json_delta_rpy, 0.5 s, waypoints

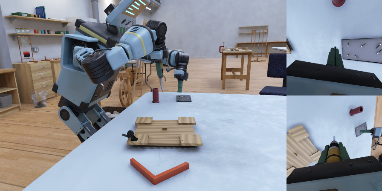R 458 -194 244, -2 40 -92, 0 92 40, 30. L 510 115 78, -1 -36 -93, 21 91 -35, 2. Base. Camera 694 -1209 385, -30 92 -24, 95 30 -4

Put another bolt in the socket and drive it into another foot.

{"right": {"position": {"x": 9.0, "y": 43.7, "z": 6.1}, "rotation": {"roll": 8.9, "pitch": -0.3, "yaw": -0.1}, "grip": 0.00}, "left": {"position": {"x": -20.5, "y": -83.2, "z": 21.0}, "rotation": {"roll": -2.8, "pitch": 26.2, "yaw": 44.5}, "grip": 0.00}, "base": {"forward": 0.0, "left": -0.1, "turn_left": 0.0}}
